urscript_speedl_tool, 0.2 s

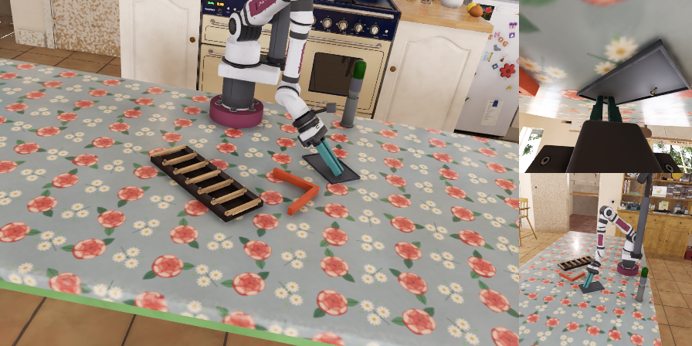R 287 626 1104, 65 69 -32, 44 0 90, 8. Camera 644, 6 51 86, 99 -12 0

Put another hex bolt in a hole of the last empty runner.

speedl(in_tool([-0.001, -0.002, 0.001, -0.01, 0.01, 0.01]), a=5)
rq_move(238)
